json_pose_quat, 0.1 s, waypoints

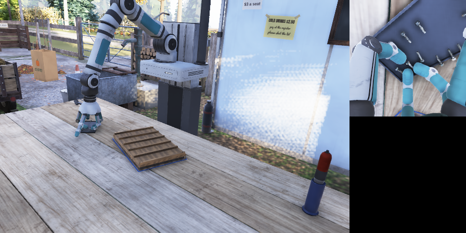R 572 -26 768, 4 -4 -100, -72 69 -5, 19, tips 0 -18 132, 112 -36 129, 10 14 133, -10 14 132, -113 -37 129. Base. Camera 1206 1059 1293, -72 -60 -34, -65 75 5
{"arm": {"position": [0.572, -0.026, 0.768], "rotation": [0.010, -0.394, 0.919, -0.024], "gripper": 0.019, "thumb": [0.000, -0.018, 0.132], "index": [0.112, -0.036, 0.129], "middle": [0.010, 0.014, 0.133], "ring": [-0.010, 0.014, 0.132], "little": [-0.113, -0.037, 0.129]}, "base": [0.000, 0.000, 0.000]}

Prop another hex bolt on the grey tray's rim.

{"arm": {"position": [0.573, -0.026, 0.765], "rotation": [0.012, -0.390, 0.920, -0.022], "gripper": 0.018, "middle": [0.010, 0.014, 0.132]}}
